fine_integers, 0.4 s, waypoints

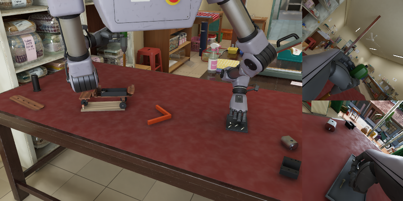R 132 -503 766, 0 0 -100, -86 52 0, 0, tips 15 40 107, 21 52 109, 5 43 68, -11 41 61, -27 39 55. L 459 -21 1159, -37 -93 -4, -90 37 -22, 25, tips 16 -25 125, 22 -65 126, 5 -65 125, -12 -65 121, -31 -59 109. Base. Camera -755 219 1391, 86 -27 -43, -30 -95 -1
13168,-50321,76579,15427,-27342,45,0,1550,3985,10722,2129,5173,10899,500,4342,6834,-1149,4095,6112,-2742,3894,5459,45898,-2055,115927,8005,-15196,10704,2469,1567,-2495,12482,2202,-6462,12565,500,-6466,12543,-1236,-6467,12092,-3064,-5929,10863,0,0,0

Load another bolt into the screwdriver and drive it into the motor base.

13126,-50304,78971,15511,-27344,-13,33,1645,4473,10532,2125,4543,10606,500,4442,6634,-1149,4196,5887,-2719,3901,5450,45957,-2064,115948,8139,-15082,10692,991,2088,-6004,11176,2110,-4324,11785,500,-5585,12212,-1341,-6126,12023,-3255,-5886,10866,7,4,-1
